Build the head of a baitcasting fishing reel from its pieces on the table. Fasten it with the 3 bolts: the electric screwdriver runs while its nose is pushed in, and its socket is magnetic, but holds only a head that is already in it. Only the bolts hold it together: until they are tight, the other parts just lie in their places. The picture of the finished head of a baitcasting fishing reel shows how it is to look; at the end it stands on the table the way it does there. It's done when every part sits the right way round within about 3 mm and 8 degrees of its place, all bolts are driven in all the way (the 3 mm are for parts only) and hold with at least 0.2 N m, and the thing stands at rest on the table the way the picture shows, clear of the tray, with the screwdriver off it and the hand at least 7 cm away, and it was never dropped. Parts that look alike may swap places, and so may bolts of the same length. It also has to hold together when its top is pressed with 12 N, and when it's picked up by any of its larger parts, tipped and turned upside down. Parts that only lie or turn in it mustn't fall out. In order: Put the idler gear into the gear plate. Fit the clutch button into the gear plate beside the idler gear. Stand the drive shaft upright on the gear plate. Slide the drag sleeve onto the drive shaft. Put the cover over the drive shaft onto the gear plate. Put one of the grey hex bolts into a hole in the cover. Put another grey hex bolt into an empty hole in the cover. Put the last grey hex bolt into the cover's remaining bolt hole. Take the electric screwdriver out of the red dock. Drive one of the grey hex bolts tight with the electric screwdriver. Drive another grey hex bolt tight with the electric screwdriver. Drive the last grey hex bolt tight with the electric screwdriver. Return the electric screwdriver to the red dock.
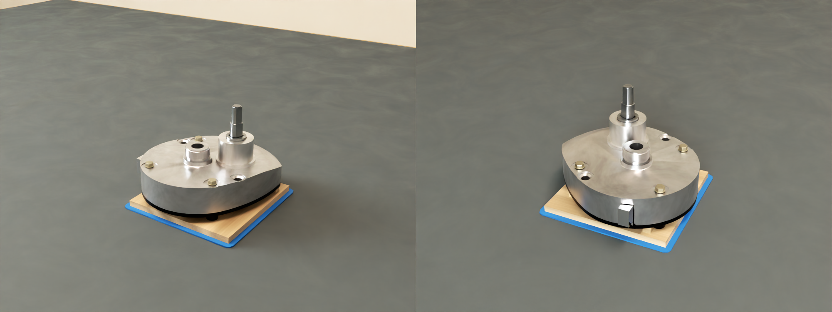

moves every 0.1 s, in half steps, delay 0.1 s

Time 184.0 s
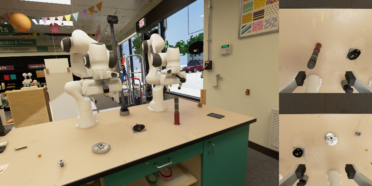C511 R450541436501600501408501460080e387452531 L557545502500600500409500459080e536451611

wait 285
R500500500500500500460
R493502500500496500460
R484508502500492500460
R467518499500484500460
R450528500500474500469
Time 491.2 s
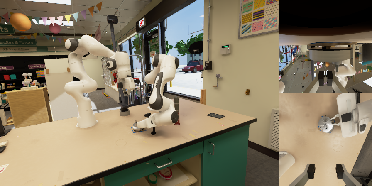C511 R474546499503600502551500414042e378451558 L497599502433533566429497429006e552494546

L502488501
hold
L501496498
hold
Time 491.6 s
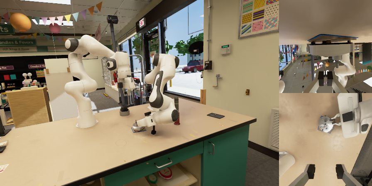C511 R474546499503600502551500414042e378451558 L498597502433533566429497429006e552492547

L500500500
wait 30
L500502500
L500508500498500499500
L500512500
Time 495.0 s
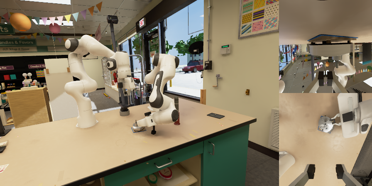C511 R474546499503600502551500414042e378451558 L498598502433533566429497429006e552493546

L498512499498500499500
L498510499
L500508500498500499500
L502506501
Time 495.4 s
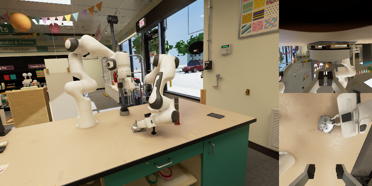C511 R474546499503600502551500414042e378451558 L498600502433535566429497430006e552494546

L502506501
hold
L502504501
hold
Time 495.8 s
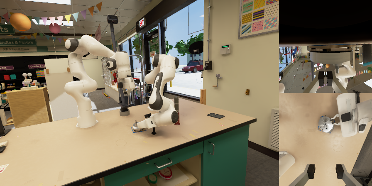C511 R474546499503600502551500414042e378451558 L498601502433535566429496429006e552494546

hold
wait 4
L500500500
L500502500
L498504499
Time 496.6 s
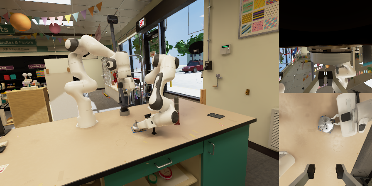C511 R474546499503600502551500414042e378451558 L498601503433535566429496429006e552494546

L498504499
L498502499
L500502500
L500504500
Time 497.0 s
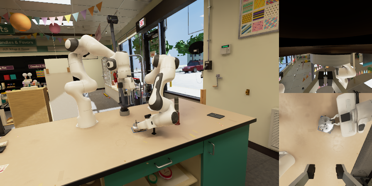C511 R474546499503600502551500414042e378451558 L498602502433535566429497430006e552495545

hold
hold
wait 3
L500500500500500500515
L500500500500500500505
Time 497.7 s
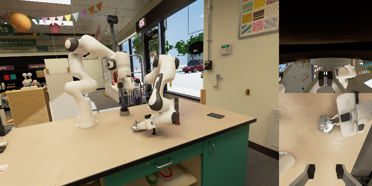C511 R474546499503600502551500414042e378451558 L498602502433535566429497429006e552495545

hold
hold
hold
hold
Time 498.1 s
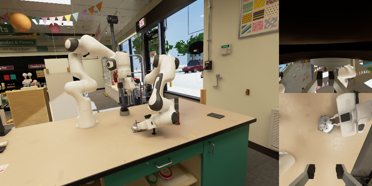C511 R474546499503600502551500414042e378451558 L498602502433535566429497429011e552495545

L501498498
L502492497
L504482493
L506470492
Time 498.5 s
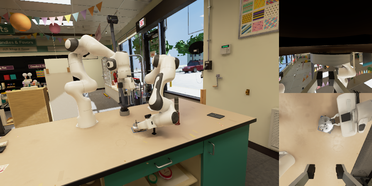C511 R474546499503600502551500414042e378451558 L498601502433535566429497429011e552494546

L509456489
L512440489
L515436488
L512446489
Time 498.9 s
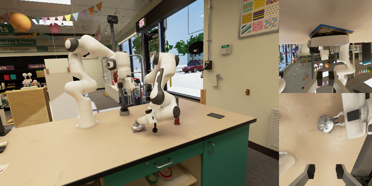C511 R474546499503600502551500414042e378451558 L500591500433535565429497429011e553490548

L507468493
L502486497
hold
hold
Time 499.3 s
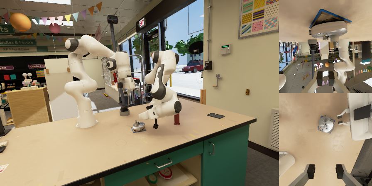C511 R474546499503600502551500414042e378451558 L502585499433535565429497429011e553486551

hold
hold
hold
hold
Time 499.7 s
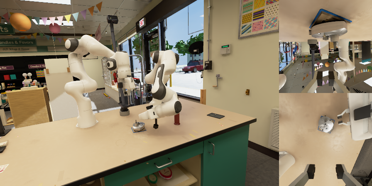C511 R474546499503600502551500414042e378451558 L502585499433535566429497429011e553486551

hold
hold
hold
hold
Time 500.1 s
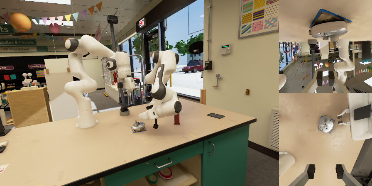C511 R474546499503600502551500414042e378451558 L502585499433535566429497429011e553486551

hold
hold
hold
hold
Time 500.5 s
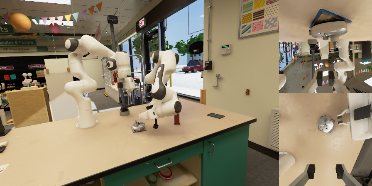C511 R474546499503600502551500414042e378451558 L501585499433535566429497429011e553486551

hold
hold
hold
hold
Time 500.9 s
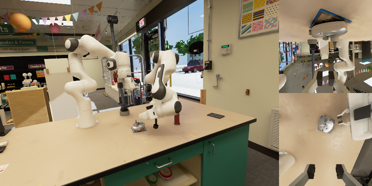C511 R474546499503600502551500414042e378451558 L501585499433535566429497429011e553486551

hold
hold
hold
hold
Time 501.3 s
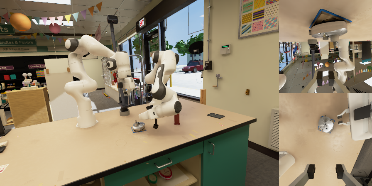C511 R474546499503600502551500414042e378451558 L501585499433535566429497429011e553486551

hold
hold
hold
hold
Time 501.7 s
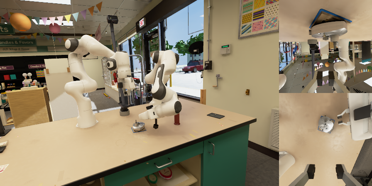C511 R474546499503600502551500414042e378451558 L501585499433535566429497429011e553486551

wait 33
L501500498
L509502494499498497500
L523504487501494496500
L543504476501488491500
L560506468502484487500
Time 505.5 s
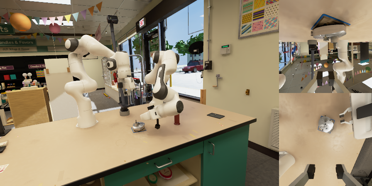C511 R474546499503600502551500414042e378451558 L506586496431537563432499426011e555487551

L572506457502480482500
L583506452502476479500
L590504452503476478500
L595504455503476478500
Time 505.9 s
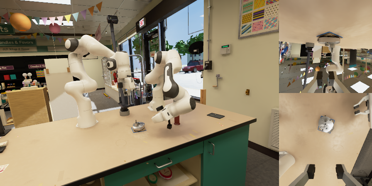C511 R474546499503600502551500414042e378451558 L521587488428545553444508418011e558487551

L597504464502476479500
L595504470502476479500
L593504473502478479500
L595504477502478479500
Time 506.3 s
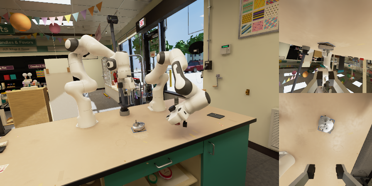C511 R474546499503600502551500414042e378451558 L541587480428555542462518409011e562487552

L596504482502476479500
L597502488502476479500
L598506494502478479500
L599508499502478479500
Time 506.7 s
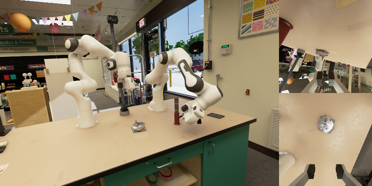C511 R474546499503600502551500414042e378451558 L565588476431567529484525404011e567487554

L597508507503478481500
L599508513502476479500
L596508521502478479500
L595506527502478479500
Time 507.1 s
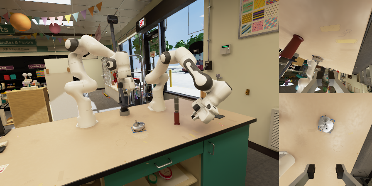C511 R474546499503600502551500414042e378451558 L586590479437576519504527404011e571485557

L595504535502478479500
L596502543503478478500
L594504546503476478500
L590508548502476479500
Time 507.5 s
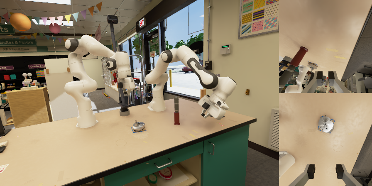C511 R474546499503600502551500414042e378451558 L606591488447584511525527407011e573481562

L588510552503478481500
L581508555504478479500
L578504557503478478500
L574504562503478478500
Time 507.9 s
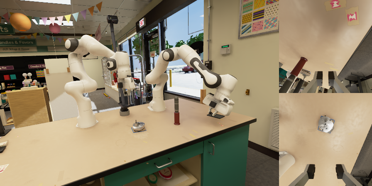C511 R474546499503600502551500414042e378451558 L624593500459591504544524414011e574478566

L573502568502478479500
L568502572503478481500
L564502574504478479500
L559506578503478478500
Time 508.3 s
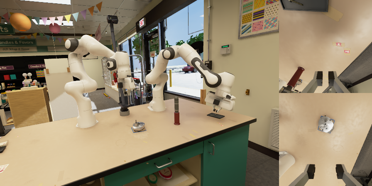C511 R474546499503600502551501414042e378451558 L637593513471596501559519422011e575475569

L556504586503476478500
L553504591504476479500
L544506589504478479500
L536510587503478481500
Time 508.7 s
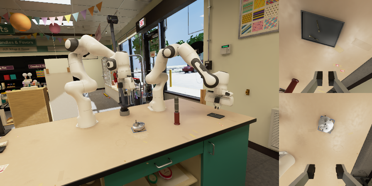C511 R474546499503600502551501414042e378451558 L650594534488599499576509435011e574470575

L531508576502480482500
L527504564503484485500
L519500544502490489500
L512498525502494494500
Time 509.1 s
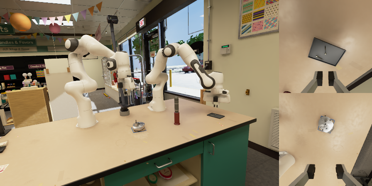C511 R474546499503600502551500414042e378451558 L656595547499600499584501445011e574468578

L504500508502498497500
L502500501
hold
hold
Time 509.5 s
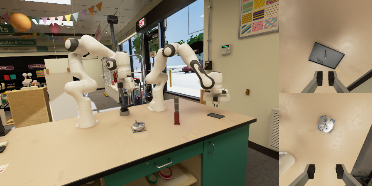C511 R474546499503600502551500414042e378451558 L656595549500600500584500446011e574468578

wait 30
L498508496507500497500
L494518491516500491500
L487534484527500482500
L486544481536500476500
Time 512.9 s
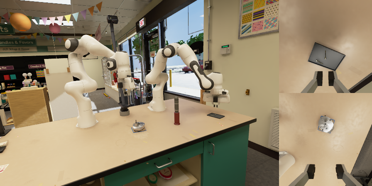C511 R474546499503600502551500414042e378451558 L656597548503600505584501446011e573469575

L488550485534500477500
L497548493526500483500
L502540504513500492500
L502528504
